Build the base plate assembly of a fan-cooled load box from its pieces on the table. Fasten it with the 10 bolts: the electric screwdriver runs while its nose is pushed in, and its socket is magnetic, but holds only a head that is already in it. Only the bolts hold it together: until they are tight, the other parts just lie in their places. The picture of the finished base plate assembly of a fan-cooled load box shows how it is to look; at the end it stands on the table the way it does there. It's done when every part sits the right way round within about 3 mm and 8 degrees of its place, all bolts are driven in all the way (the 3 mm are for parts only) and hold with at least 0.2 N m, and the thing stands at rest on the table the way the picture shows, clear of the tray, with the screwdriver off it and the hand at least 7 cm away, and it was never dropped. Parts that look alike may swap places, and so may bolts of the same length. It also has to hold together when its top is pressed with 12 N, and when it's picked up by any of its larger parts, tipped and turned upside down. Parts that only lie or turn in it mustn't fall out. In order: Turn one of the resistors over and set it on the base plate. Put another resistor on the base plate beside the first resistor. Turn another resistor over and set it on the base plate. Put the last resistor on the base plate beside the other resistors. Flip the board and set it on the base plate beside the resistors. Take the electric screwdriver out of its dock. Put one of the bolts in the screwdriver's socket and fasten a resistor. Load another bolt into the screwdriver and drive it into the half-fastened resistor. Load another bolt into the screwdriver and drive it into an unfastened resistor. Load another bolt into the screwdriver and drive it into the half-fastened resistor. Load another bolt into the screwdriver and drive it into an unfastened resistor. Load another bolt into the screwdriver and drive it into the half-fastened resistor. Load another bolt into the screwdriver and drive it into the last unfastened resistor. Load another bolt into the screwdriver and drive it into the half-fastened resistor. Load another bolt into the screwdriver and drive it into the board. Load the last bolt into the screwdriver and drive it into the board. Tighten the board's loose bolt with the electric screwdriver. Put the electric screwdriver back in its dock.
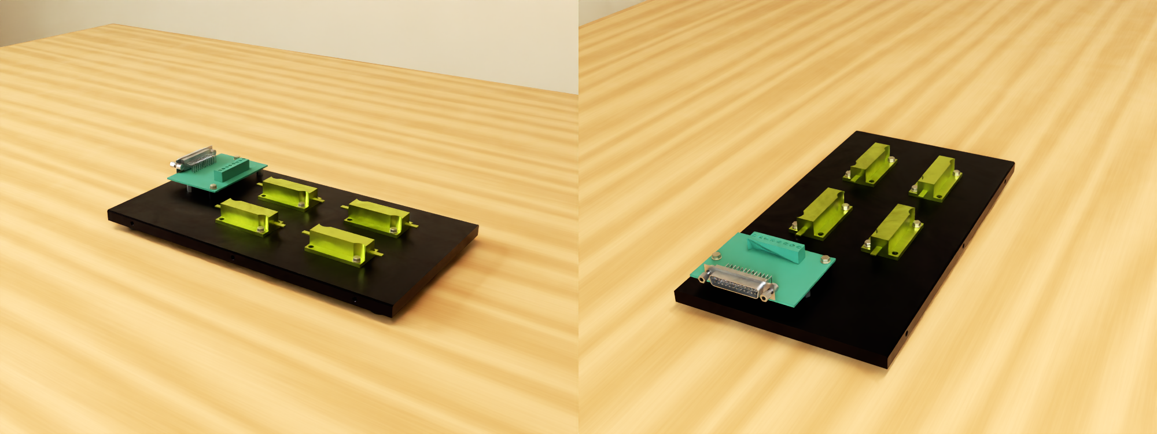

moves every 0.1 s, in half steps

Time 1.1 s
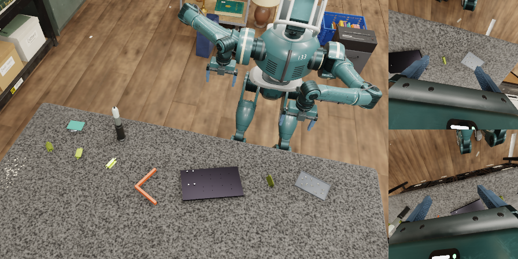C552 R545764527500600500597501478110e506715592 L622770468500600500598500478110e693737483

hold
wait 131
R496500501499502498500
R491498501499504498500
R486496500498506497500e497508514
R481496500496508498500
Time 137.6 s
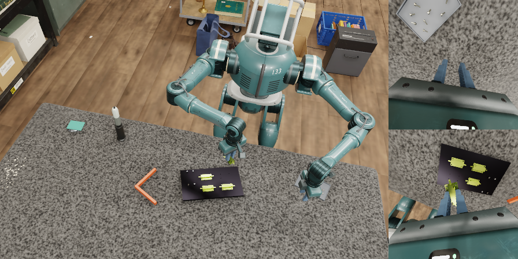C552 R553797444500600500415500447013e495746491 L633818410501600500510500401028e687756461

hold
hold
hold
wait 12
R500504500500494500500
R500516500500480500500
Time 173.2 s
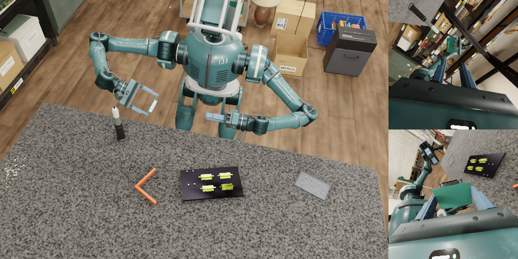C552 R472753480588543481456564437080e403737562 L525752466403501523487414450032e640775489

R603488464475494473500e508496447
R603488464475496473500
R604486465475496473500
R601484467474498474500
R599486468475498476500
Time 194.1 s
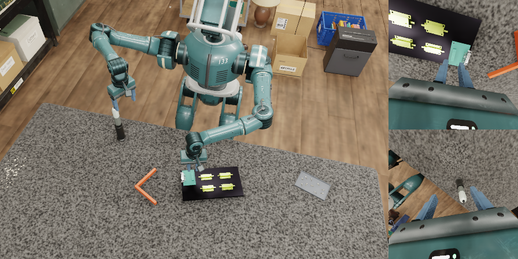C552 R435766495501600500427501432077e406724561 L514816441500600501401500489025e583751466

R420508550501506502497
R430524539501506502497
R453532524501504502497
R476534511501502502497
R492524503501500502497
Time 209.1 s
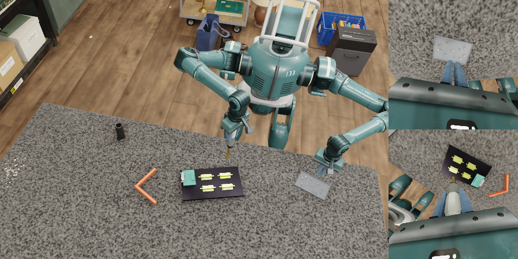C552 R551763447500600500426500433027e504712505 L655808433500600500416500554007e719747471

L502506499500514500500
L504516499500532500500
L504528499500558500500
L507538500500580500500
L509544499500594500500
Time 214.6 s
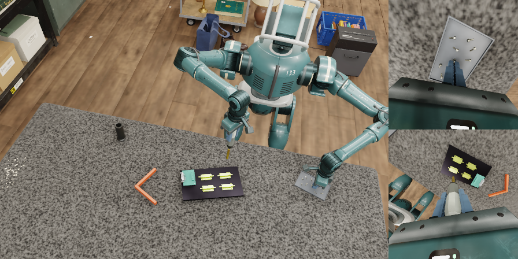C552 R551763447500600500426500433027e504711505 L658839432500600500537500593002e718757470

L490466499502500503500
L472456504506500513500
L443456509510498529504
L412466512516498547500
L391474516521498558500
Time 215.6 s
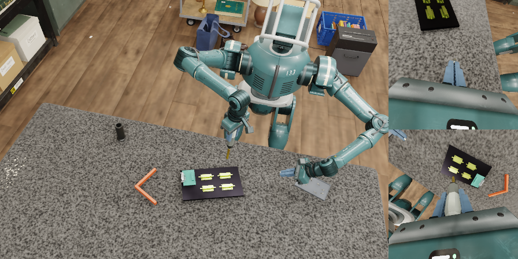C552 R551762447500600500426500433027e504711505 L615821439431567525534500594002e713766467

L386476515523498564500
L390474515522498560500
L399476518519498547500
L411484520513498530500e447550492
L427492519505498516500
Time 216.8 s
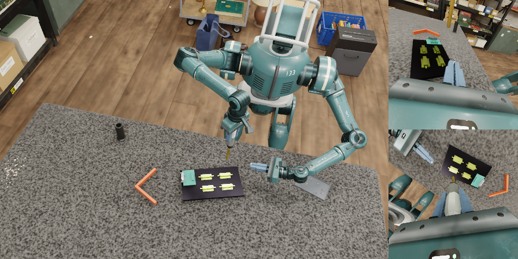C552 R551763447500600500426500433027e504711505 L579814445408521533533498594002e694787464

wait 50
R509496499
R522490500
R542484499500506500500
R563478497500516500500
R580478498500532500500
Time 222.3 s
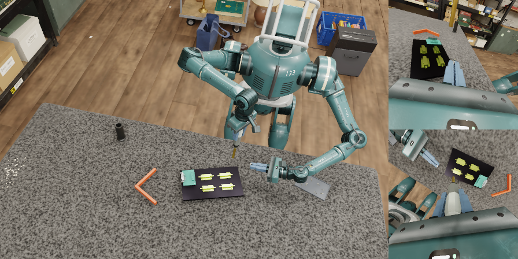C552 R559760447500600500422500437027e509709502 L579814445408521533533498594002e694787464

R587484498500550500500
R581494499500556500500e562472481
R567502499500552500500
R545506499499536498500
R522510500500518500500
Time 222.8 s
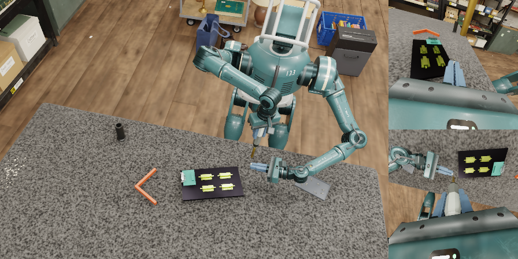C552 R579759446500600500403500475027e524703497 L579814445408521533533498594002e694787464

R506508501500508500500
hold
hold
R500498500
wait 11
R500502500
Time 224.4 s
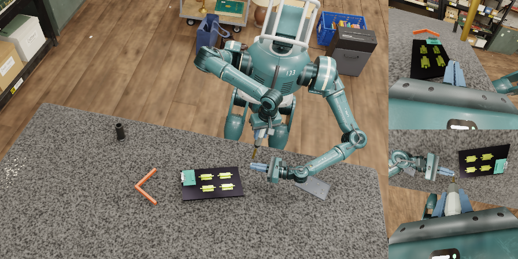C552 R579760446500600500402500478027e524703496 L579814445408521533533498594002e694787464

R496516498
R492532496
R495536496
R500530500
R501524502
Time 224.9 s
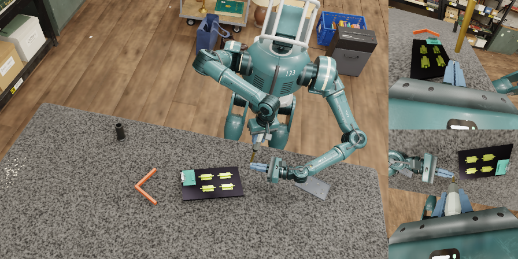C552 R579767446500600500402500478027e523706495 L579814445408521533533498594002e694787464

R501518502
R500512500
R500506500
R498504501
R498504501
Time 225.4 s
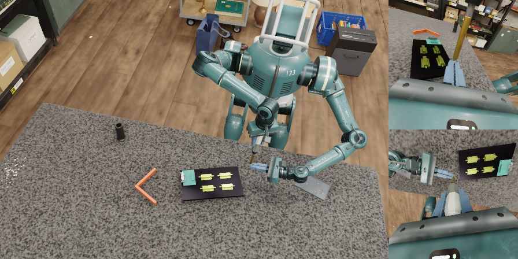C552 R579771446500600500402500478027e522707494 L579814445408521533533498594002e694787464

R502502499
R503500498
R505498497
R504500499
R504500499 L500498500
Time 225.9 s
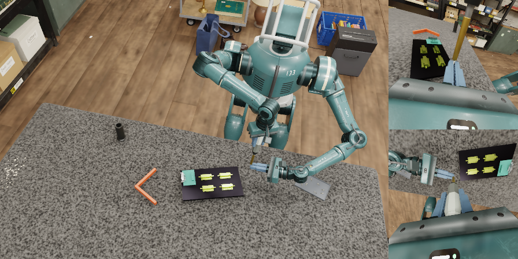C552 R579771445500600500402500478027e523708494 L579814445408521533533498594002e694787464

R504500499
hold
hold
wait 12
R497500502
R494500502
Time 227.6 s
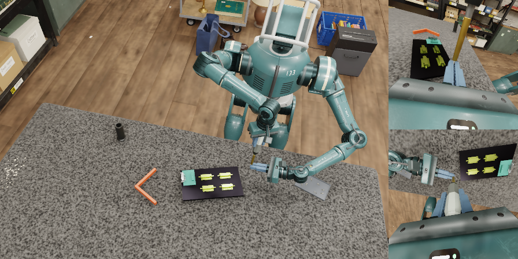C552 R580771445500600500402500478027e523708494 L579814445408521533533498594002e694787464

R494500502
R496500501500492500500
R500502500500472500500
R503502501500456500500
R502500499500450500500e501506494
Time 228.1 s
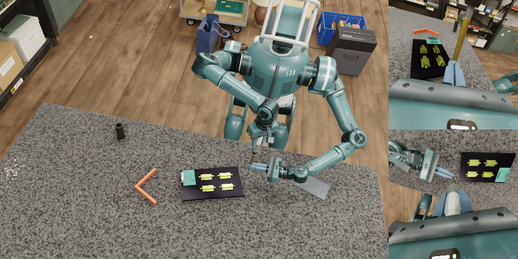C552 R579771446501600500408501461027e522709493 L579814445408522533533498594002e694787464

R502500499500448500500
R503500501498448501500
R503498501500456500500
R500498500500476500500
hold
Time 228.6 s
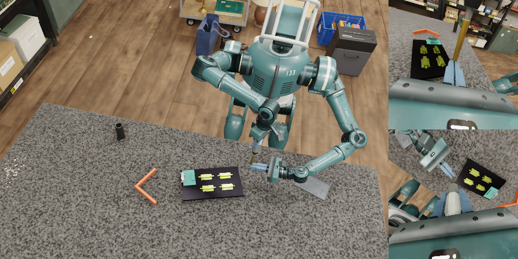C552 R579772445500600501430500428027e521711492 L579814445408521533533498594002e694787464

R500498500
hold
hold
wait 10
L500500500500500500515
L500500500500500500508
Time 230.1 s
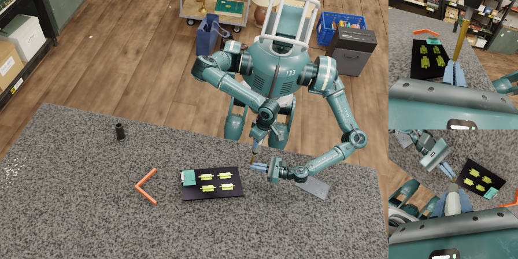C552 R579772445500600500430500428027e521711492 L579814445408521533533498594008e694787464

R500500500
hold
R500496500
R500488500
R502480499
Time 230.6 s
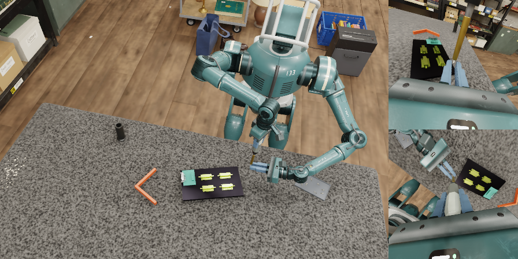C552 R579770445500600500430500428027e521711492 L579814445408521533533498594010e694787464

R502474499
R501472502
R501476502
R500484500
R500494500
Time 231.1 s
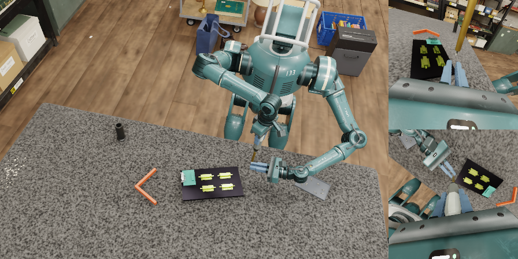C552 R579765445500600500430500428027e522709493 L579814445408521533533498594010e694787464

hold
hold
hold
hold
hold
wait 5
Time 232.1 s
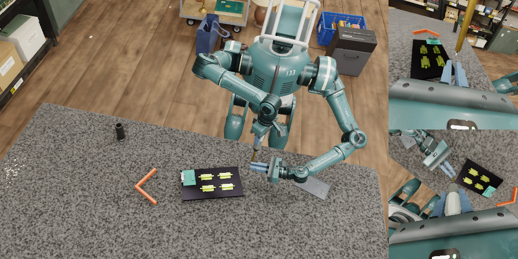C552 R579765445500600500430500428027e522709493 L579814445408521533533498594010e694787464

hold
hold
hold
hold
hold
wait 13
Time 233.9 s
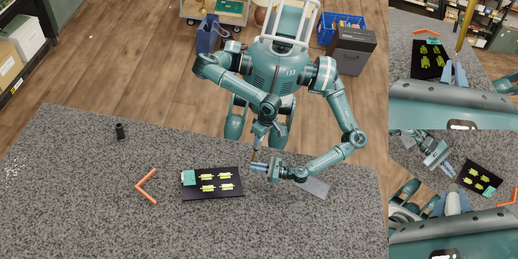C552 R579765445500600500430500428027e522709493 L579814445408521533533498594010e694787464

hold
hold
hold
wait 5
R496498501 L504500499
R483502497 L514500496
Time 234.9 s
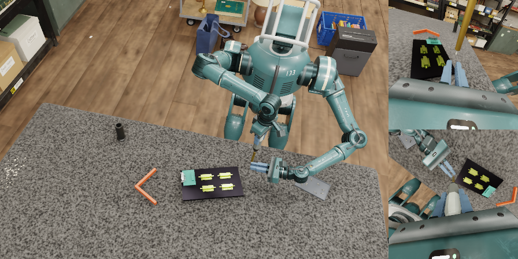C552 R579765445500600500430500428027e522709493 L579814445408521533533498594010e694787464

R467512493500502500500 L532502491498500497503
R448530491 L556508487492500491503
R437546488500504500500 L578514484483502482495
R433560489500506500500 L594520483476506470500
R437566488500506500500e461528509 L603522485469508460500
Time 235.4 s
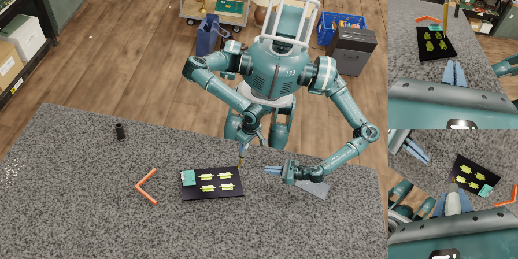C552 R564777442500600500428500431027e513715495 L599817441414541530536506593005e705779467

R450566492 L607522487466510455500
R466556499500502500500 L609518488466512453500
R482542502 L610516490468514452500
R494524502 L609514491468516452500e534442516
L608514489471518452500
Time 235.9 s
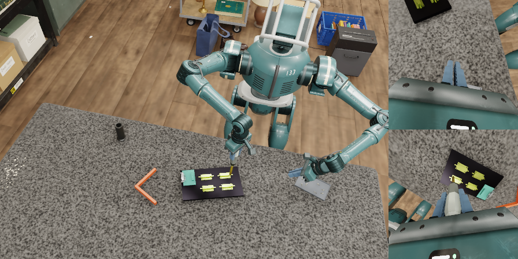C552 R557789442500600500427500432027e507721496 L628822438444580520551515584005e717762471

L610516485473518451500
L614520485474520450500
L613520483474520450500
L610520485477520450500
L597522487482518454500
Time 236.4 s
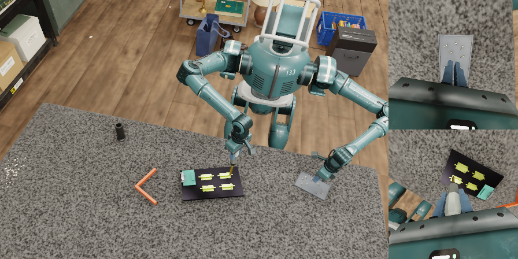C552 R557789442500600500427500432027e507721496 L655826435483598506569507572005e723756476

L570530490488514467500
L542536494493510478500
L518534498
L504524499
L498514501
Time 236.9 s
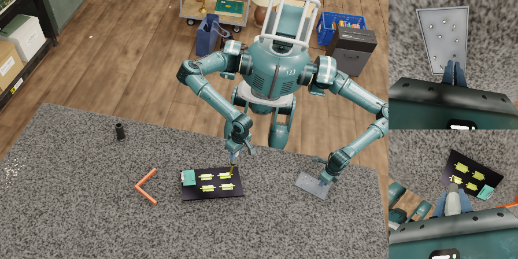C552 R557789442500600500427500432027e507721496 L666835433501600501574499567005e723757476

L498504501
hold
hold
hold
hold
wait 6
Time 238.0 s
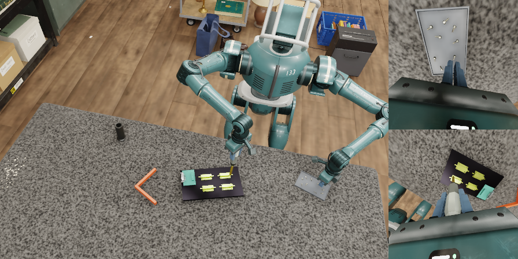C552 R557789442500600500427500432027e507721496 L665835433500600501574499567005e723757476

hold
hold
hold
hold
hold
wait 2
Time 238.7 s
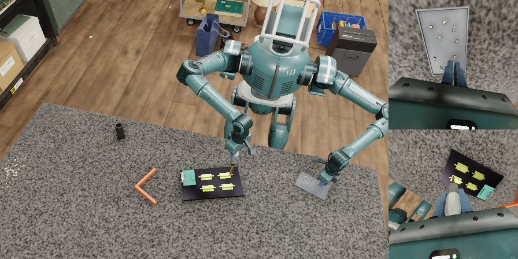C552 R557789442500600500427500432027e507721496 L665835433500600501574499567005e723757476

hold
hold
hold
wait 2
R500502500
R500506500
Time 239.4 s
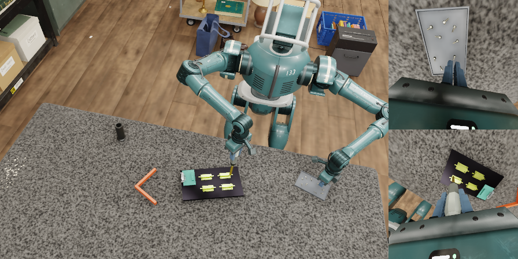C552 R557789442500600500427500432027e507721496 L665835433500600501574499567005e723757476

R500508500
R500508500
R500508500
R498508501
R498506501
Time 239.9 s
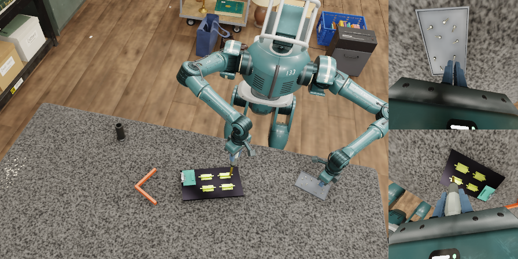C552 R557792442501600500427500432027e507722495 L665835433500600501574499567005e723757476

R498504501
R500504500
hold
R500502500
hold
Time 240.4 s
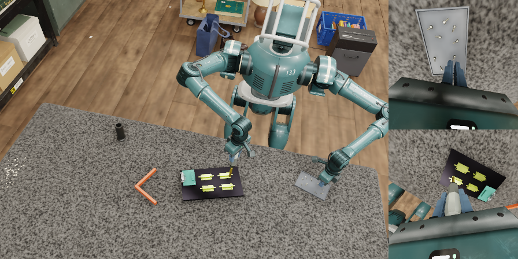C552 R557793442500600500427500432027e507723495 L665835433500600501574499567005e723757476

R500502500
R499502498
R499502498
R500500500
R500502500
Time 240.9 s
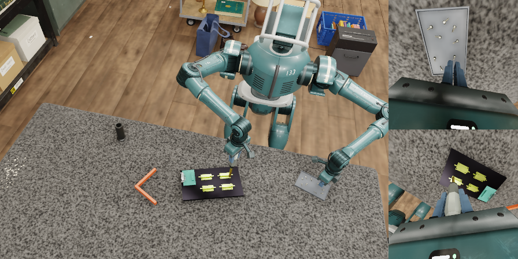C552 R557794442501600500427501432027e507723495 L665835433500600501574499567005e723757476

R500502500
R500502500
R500502500
R500502500
R500498500
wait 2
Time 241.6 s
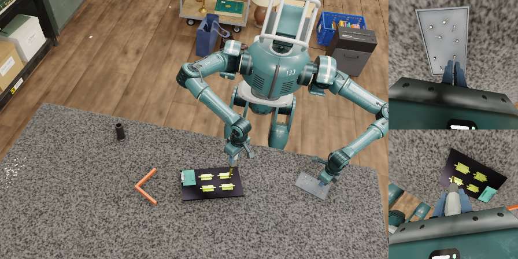C552 R557795442501600500427501432027e507723495 L665835433500600501574499567005e723757476

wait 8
L498506501500502500500
L497514502500504500500
L497518502
L500518500
L502514499
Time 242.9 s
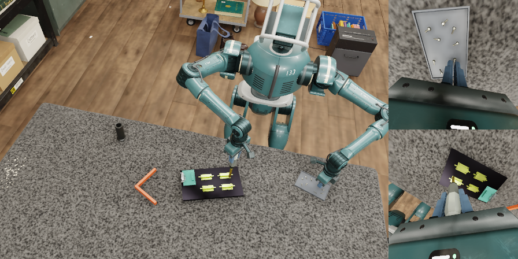C552 R557795442501600500427501432027e507723495 L665838433500600501576499565005e722758475

L502510499
L500506500
hold
hold
hold
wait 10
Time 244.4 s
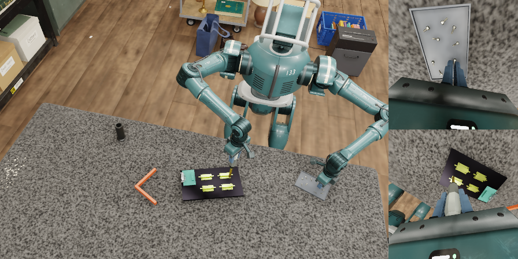C552 R557795442501600500427501432027e507723495 L665839433501600500576499565005e722759475

L500504500500502500497
R498500501
R498502501 L500504500500500500500
R497508499
R499512498
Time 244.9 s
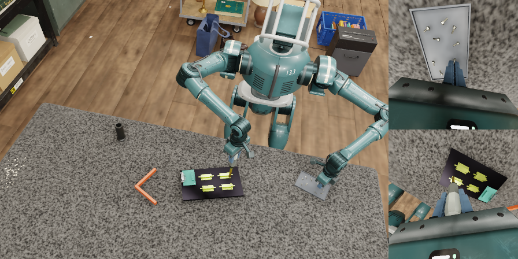C552 R557795442501600500427501432027e506724495 L665839433500600500576500565002e722759475

R499514498
R500514500 L501504502500500500504
hold
hold
R500510500
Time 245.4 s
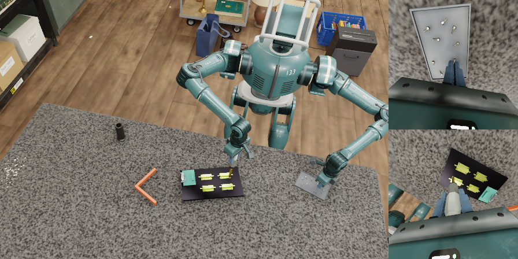C552 R557796442501600500427501432027e507724495 L665839433500600499576500565002e722759475

hold
hold
R499512498
hold
L500498500
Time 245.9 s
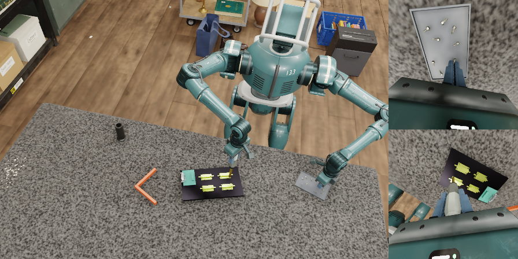C552 R557796442501600501427501432027e507724494 L665839433500600500576500565002e722759475

R498512501 L498486501
L488470500503498505500
L475456502505494511500
L448456505511490524500
R500512500 L416468507516484539500
